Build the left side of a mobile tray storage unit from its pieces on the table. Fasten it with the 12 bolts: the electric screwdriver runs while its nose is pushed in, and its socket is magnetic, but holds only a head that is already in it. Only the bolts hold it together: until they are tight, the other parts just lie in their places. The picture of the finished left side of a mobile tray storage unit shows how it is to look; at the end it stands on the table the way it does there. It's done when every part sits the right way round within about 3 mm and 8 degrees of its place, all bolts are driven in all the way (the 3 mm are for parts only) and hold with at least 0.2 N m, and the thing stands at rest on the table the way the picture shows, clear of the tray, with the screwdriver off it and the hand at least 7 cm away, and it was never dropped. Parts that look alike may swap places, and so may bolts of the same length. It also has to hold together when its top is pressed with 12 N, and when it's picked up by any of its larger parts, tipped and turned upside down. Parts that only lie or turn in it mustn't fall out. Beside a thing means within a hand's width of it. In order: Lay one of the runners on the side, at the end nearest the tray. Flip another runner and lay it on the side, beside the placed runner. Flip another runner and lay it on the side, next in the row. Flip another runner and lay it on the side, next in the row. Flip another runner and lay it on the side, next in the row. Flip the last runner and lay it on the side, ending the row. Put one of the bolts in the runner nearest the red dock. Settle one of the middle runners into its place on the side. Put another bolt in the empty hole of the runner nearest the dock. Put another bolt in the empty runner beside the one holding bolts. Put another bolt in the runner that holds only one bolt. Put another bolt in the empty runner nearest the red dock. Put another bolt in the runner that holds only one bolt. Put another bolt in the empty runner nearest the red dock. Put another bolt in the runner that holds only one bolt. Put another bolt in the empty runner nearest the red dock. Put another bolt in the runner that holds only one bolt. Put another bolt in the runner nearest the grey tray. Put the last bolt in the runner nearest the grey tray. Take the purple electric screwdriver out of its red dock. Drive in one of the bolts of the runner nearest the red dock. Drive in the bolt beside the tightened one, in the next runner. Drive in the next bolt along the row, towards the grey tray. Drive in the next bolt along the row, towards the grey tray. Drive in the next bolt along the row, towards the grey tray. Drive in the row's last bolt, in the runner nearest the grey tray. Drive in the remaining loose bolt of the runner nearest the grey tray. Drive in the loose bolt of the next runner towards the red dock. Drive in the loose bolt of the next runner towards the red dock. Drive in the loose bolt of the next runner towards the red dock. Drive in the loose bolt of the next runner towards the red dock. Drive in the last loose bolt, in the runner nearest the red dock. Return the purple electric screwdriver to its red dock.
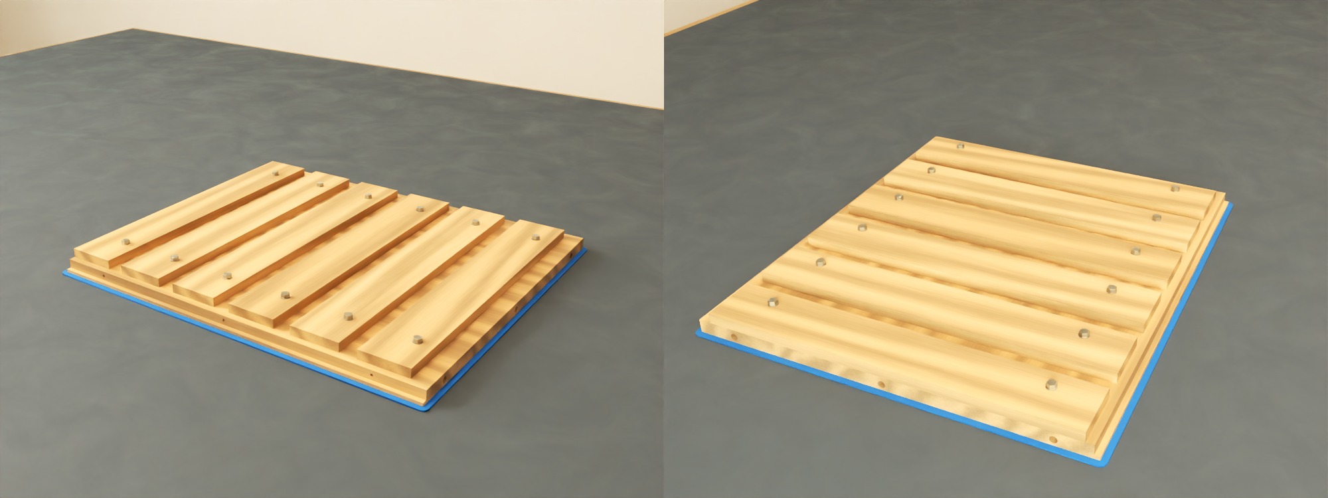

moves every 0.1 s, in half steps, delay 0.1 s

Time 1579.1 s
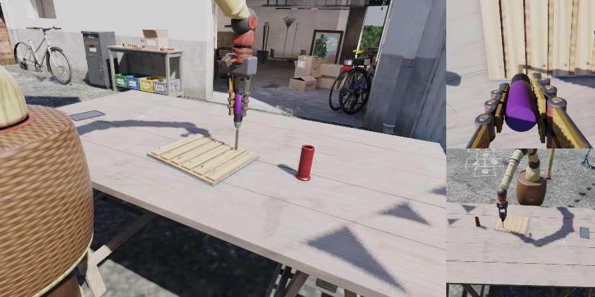C525 R514571473499600499421500562030e446441422

hold
R496506498
hold
hold
hold
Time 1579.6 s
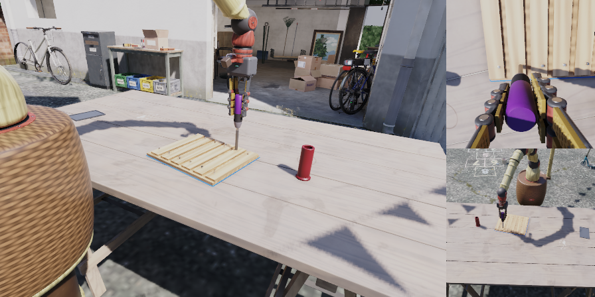C525 R514571473499600499421500562030e446441422

hold
hold
hold
hold
R496506498
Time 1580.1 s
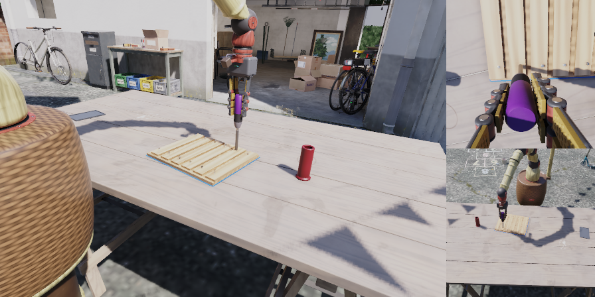C525 R514571473499600499421500562030e446442422

hold
hold
hold
hold
hold
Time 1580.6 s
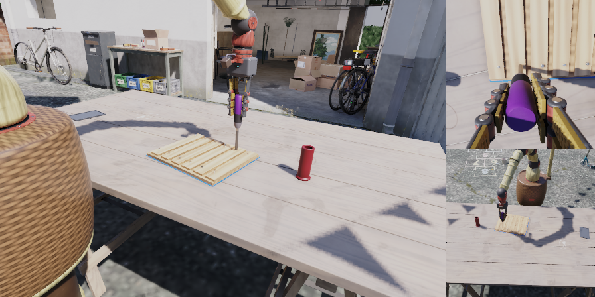C525 R514571473499600499421500562030e446442422

R496506498
hold
hold
hold
hold
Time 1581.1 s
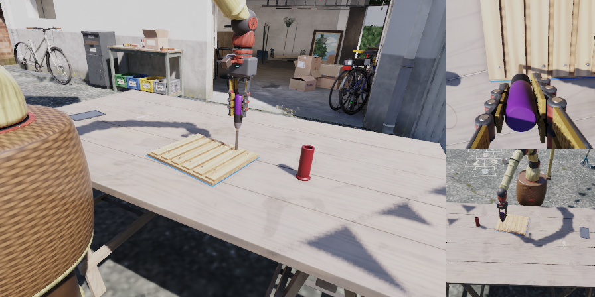C525 R514572473499600499421500561030e446442422

hold
R496506498
hold
hold
hold
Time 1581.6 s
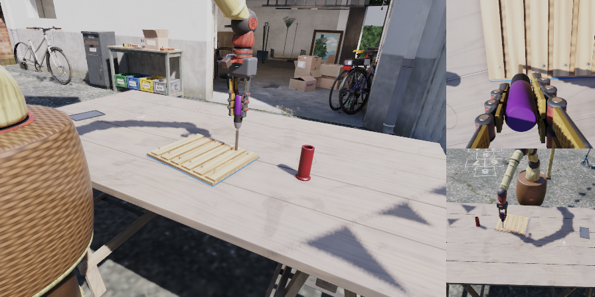C525 R514572473499600499421500562030e446442422

hold
hold
hold
hold
hold
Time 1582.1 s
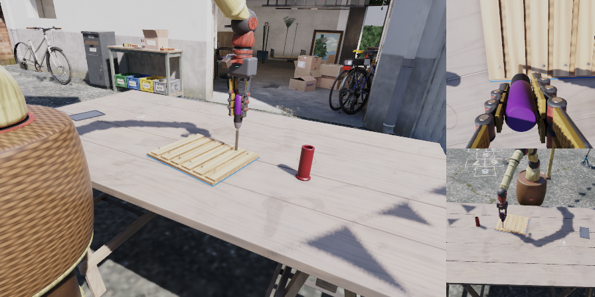C525 R514572473499600499421500562030e446442422

hold
hold
hold
hold
hold
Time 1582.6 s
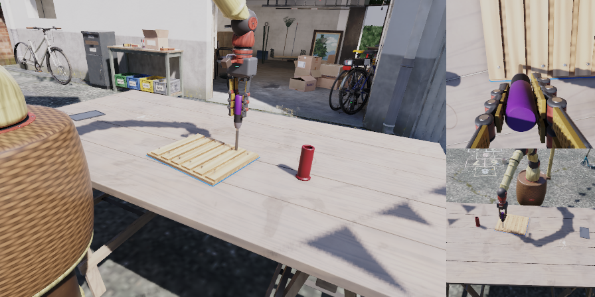C525 R514572473499600499421500562030e446442422

hold
hold
hold
hold
hold
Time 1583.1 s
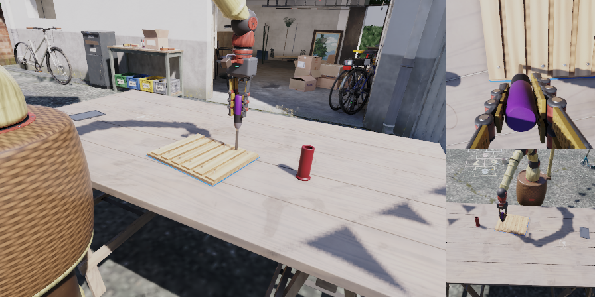C525 R514572473499600499421500562030e446442422

hold
hold
hold
hold
hold
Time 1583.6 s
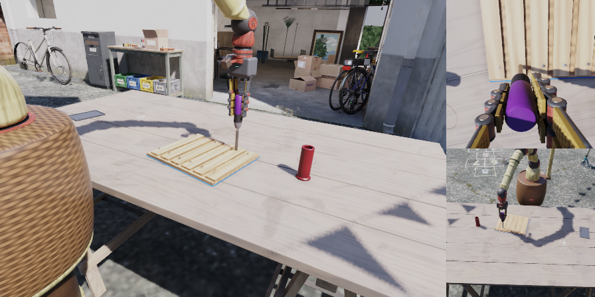C525 R514572473499600499421500562030e446442422

hold
hold
hold
hold
hold
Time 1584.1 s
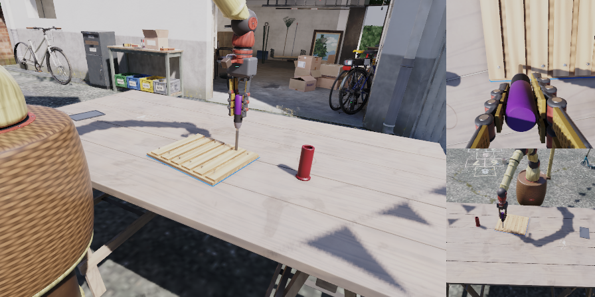C525 R514572473499600499421500562030e446442422

hold
hold
hold
hold
hold
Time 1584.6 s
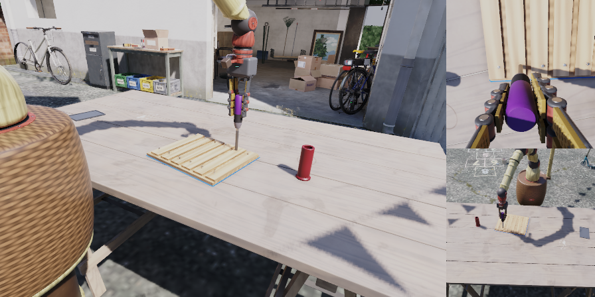C525 R514572473499600499421500562030e446442422

hold
hold
hold
hold
hold
hold
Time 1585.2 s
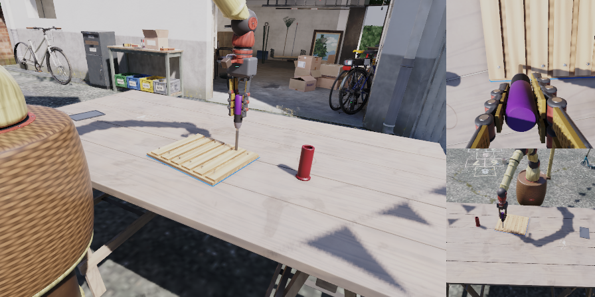C525 R514572473499600499421500562030e446442422

hold
hold
hold
hold
hold
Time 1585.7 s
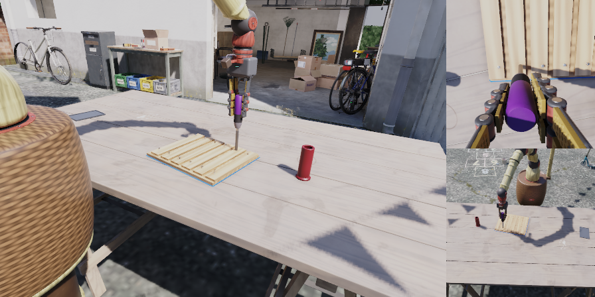C525 R514572473499600499421500562030e446442422

hold
hold
R496498498
R497482497
R493470501
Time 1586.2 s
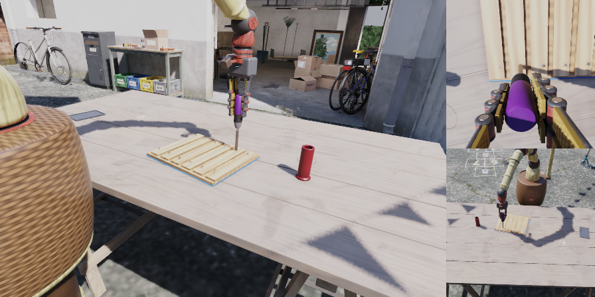C525 R514572473499600499421500562030e446441422

R484462508
R467464519
R451480532
R451498532
R468506521
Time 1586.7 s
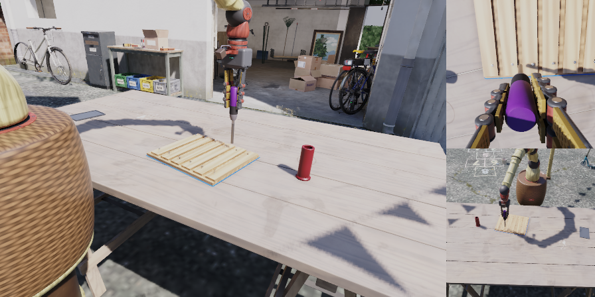C525 R508565477499600499421500562030e441437422

R485506510
hold
R496496498
hold
hold
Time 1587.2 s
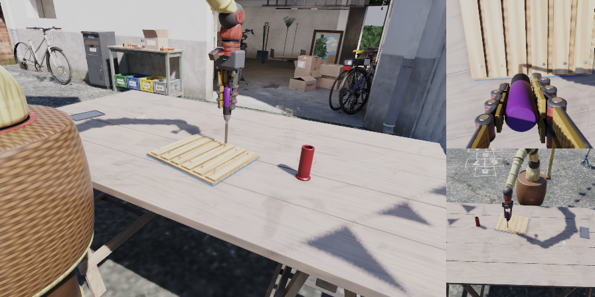C525 R504567480499600499421500562030e439437424

hold
hold
hold
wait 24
R497498500
R496506501
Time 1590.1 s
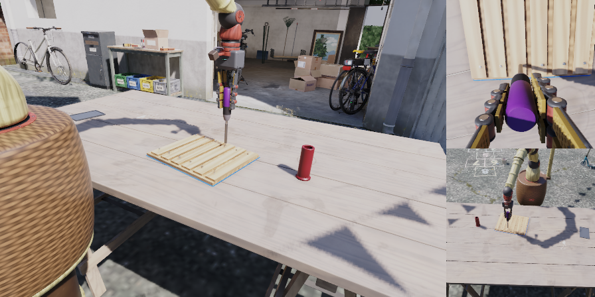C525 R504567480499600499421500562030e439437424

R496512501
R497516500
R499516498
R497516497
R497510497
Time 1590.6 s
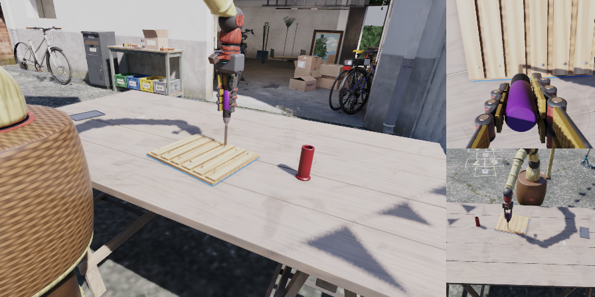C525 R504570481499600500421499562030e440439425

R496506498
hold
hold
hold
R497506497
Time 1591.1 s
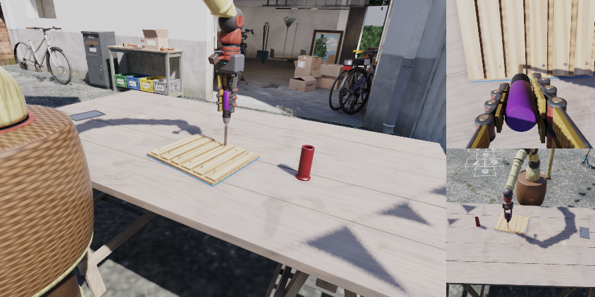C525 R504570481499600499421500562030e440439426

hold
R497504497
hold
hold
R497506497
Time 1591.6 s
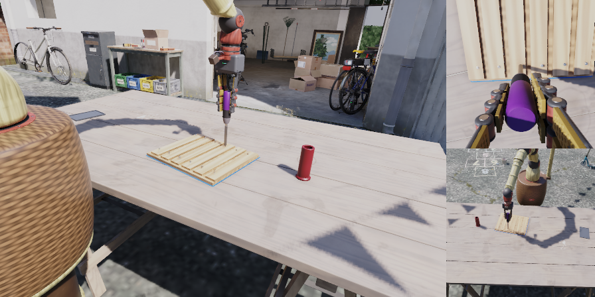C525 R504570481498600499421499562030e440439426

hold
hold
hold
hold
hold
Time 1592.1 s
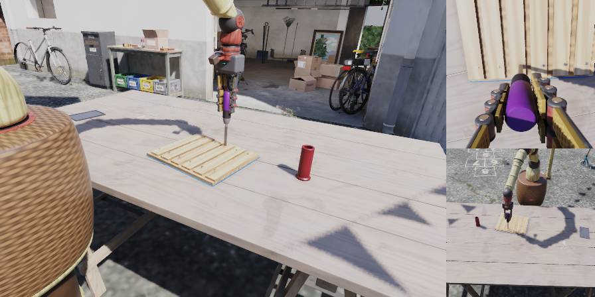C525 R504571481498600499421499562030e441440426

hold
hold
R497506497
hold
hold
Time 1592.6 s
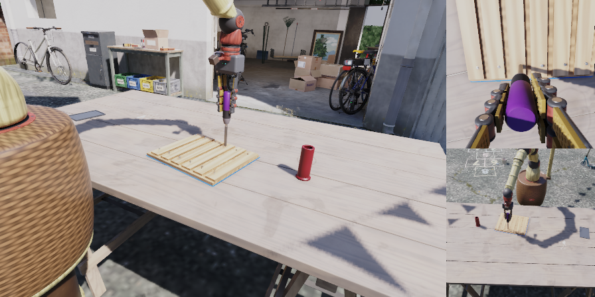C525 R504571481498600499421499562030e441440426

hold
hold
hold
hold
hold
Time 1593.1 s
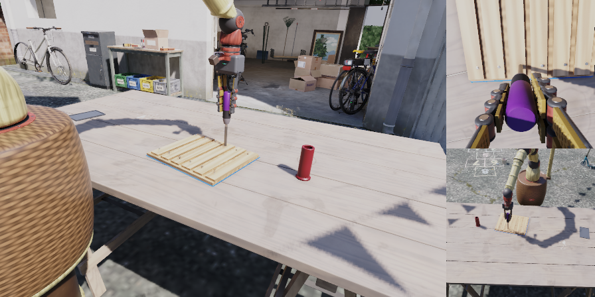C525 R504571481498600499421499562030e441440426

R496506498
hold
hold
R497504497
hold
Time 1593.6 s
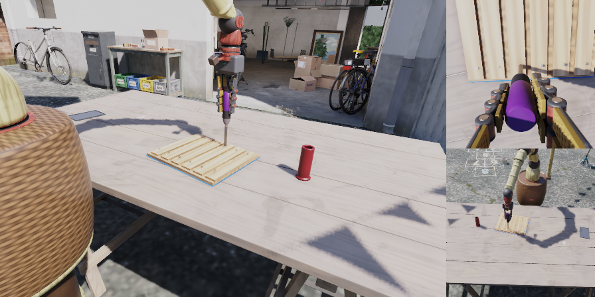C525 R504571481499600499421500562030e441440426

hold
hold
R497506497
hold
hold
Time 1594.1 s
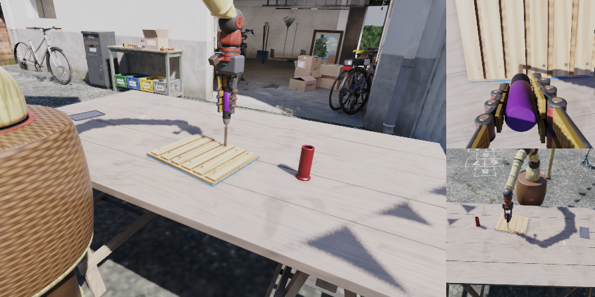C525 R504571481499600499421499562030e441440426

hold
hold
hold
hold
hold
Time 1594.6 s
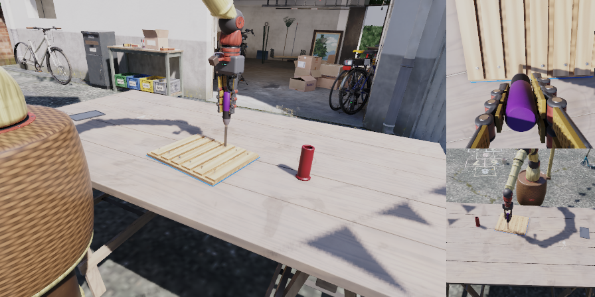C525 R504571481499600499421499562030e441440426

hold
R497506497
hold
hold
hold
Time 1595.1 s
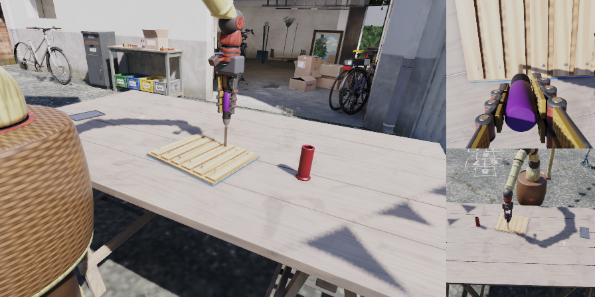C525 R504571481499600499421499562030e441440426

hold
hold
hold
hold
hold
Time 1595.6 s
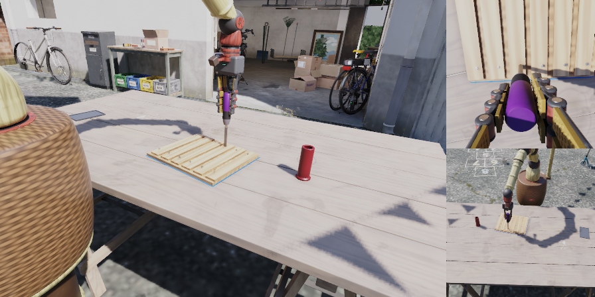C525 R504572481499600499421499561030e441440426

hold
hold
R496506498
hold
hold
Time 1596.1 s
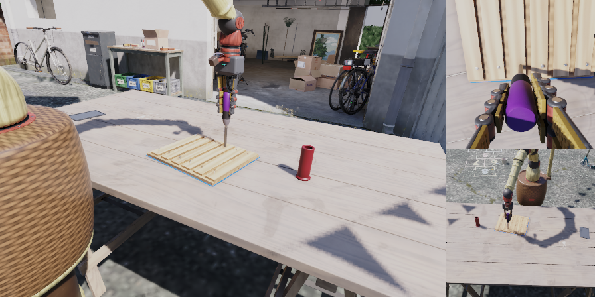C525 R504572481499600499421499562030e441440426

hold
hold
hold
hold
hold
hold
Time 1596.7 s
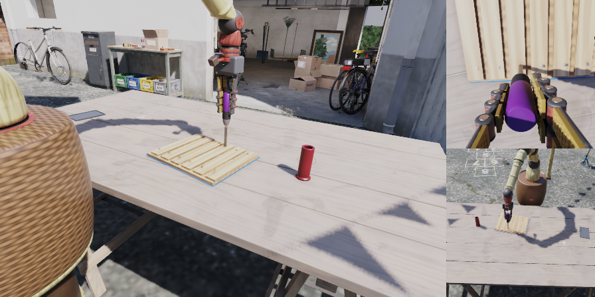C525 R504572481499600499421500562030e441440426

hold
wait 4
R497496497
R497482497
R493470501
R482462510
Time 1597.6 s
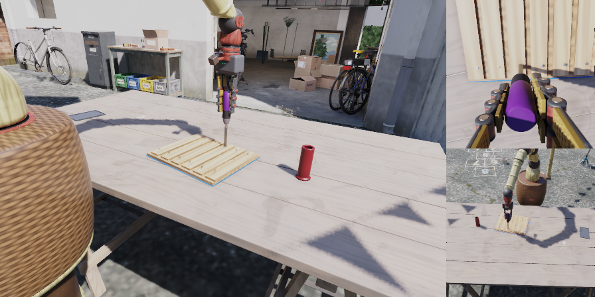C525 R504571481499600499421499562030e440439425

R465464521
R450484533
R453498534
R468506524
R483504511
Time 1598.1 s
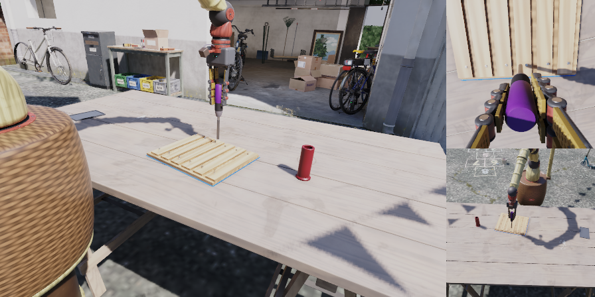C525 R496566487499600499421500562030e434436427

R494500502
hold
hold
R497494500
hold
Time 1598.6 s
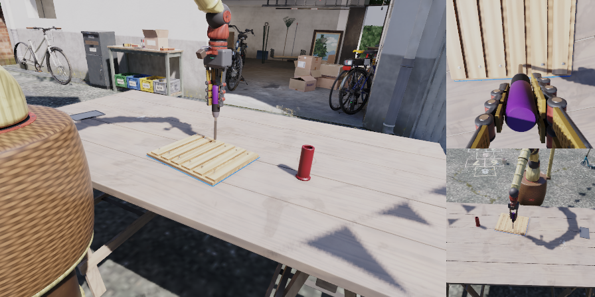C525 R494567489499600499421500562030e434436428

hold
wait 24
R499496498
R499502498
R499510498
R499514498
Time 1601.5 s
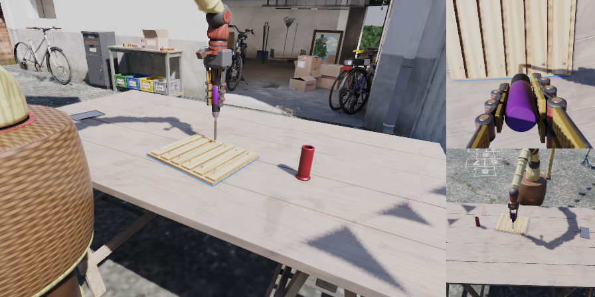C525 R494568489499600499421500562030e434436428

R497514500
R496516498
hold
R499504498
hold
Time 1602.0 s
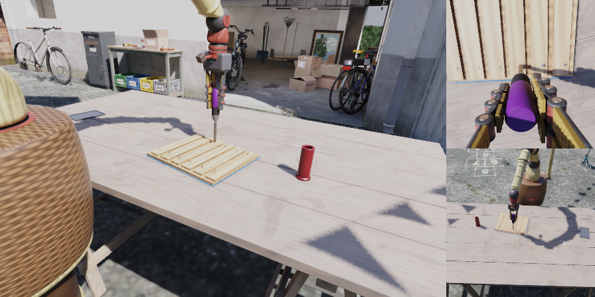C525 R494570489499600499421500562030e435438429

R497506497
hold
R497506497
hold
hold
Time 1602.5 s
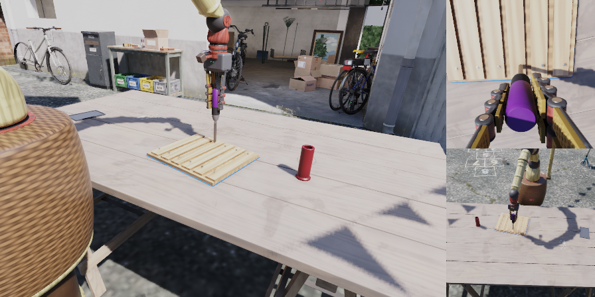C525 R494570489499600499421500562030e435438429

hold
hold
hold
hold
hold
